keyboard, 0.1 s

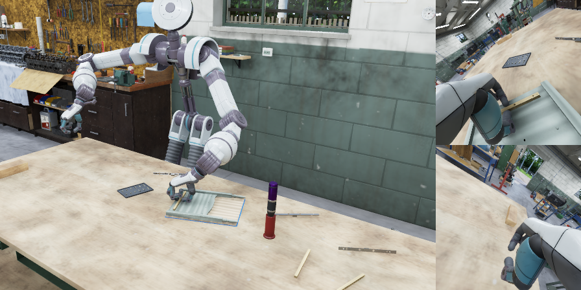R -830 703 2163, 0 100 0, -70 0 -71, 7, tips 24 39 133, 27 78 135, 9 54 93. L -150 835 1590, -7 100 1, 99 7 -9, 3, tips 24 -42 132, 27 -74 134, 8 -56 81. Base. Camera 1608, 1 33 94, 100 -3 0

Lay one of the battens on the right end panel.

R> x1 L> r2 z6 middle 0 0 3
